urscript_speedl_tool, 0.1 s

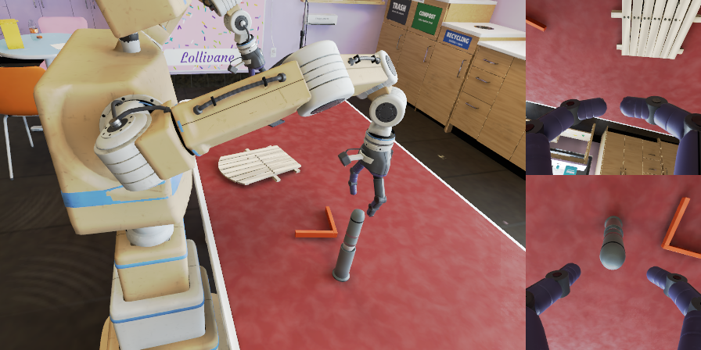R 266 493 652, 0 100 0, -27 0 96, 64, tips 0 -40 146, 0 41 146. L 35 408 1104, 41 91 12, -54 14 83, 11, tips 0 14 130, 0 -14 131. Base. Camera 758, 3 56 83, 100 -6 0

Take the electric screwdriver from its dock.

speedl(in_tool([0.000, -0.004, 0.106, 0.00, 0.00, 0.00]), a=5) # right
rq_move(125) # right
set_thumb([0.000, 0.000, 0.000]) # right
set_index([0.000, 0.000, 0.000]) # right
speedl(in_tool([0.000, 0.000, 0.000, 0.00, 0.00, 0.00]), a=5) # left
rq_move(232) # left
set_thumb([0.000, 0.000, 0.000]) # left
set_index([0.000, 0.000, 0.000]) # left
set_base([0.000, 0.000, 0.00])
